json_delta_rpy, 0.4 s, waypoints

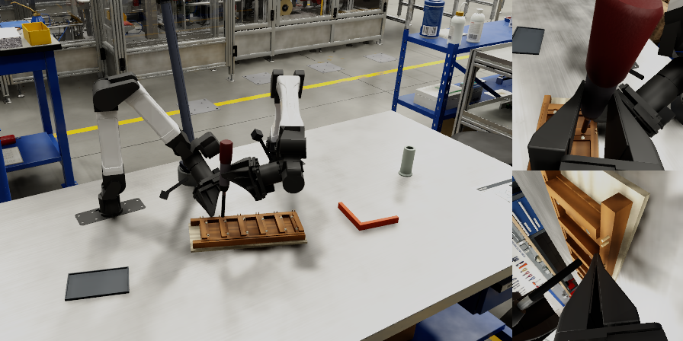R 269 -71 40, 80 16 -58, -59 4 -81, 0. L 310 -44 188, -46 -83 -31, -87 49 -2, 29. Camera 1417 -640 873, -75 47 -48, 52 85 2

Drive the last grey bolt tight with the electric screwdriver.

{"right": {"position": {"x": 0.2, "y": -0.5, "z": 0.4}, "rotation": {"roll": 0.2, "pitch": 0.7, "yaw": 0.0}}, "left": {"position": {"x": 0.0, "y": 0.0, "z": 26.0}, "rotation": {"roll": -1.7, "pitch": 0.1, "yaw": 0.3}, "grip": 0.26}}
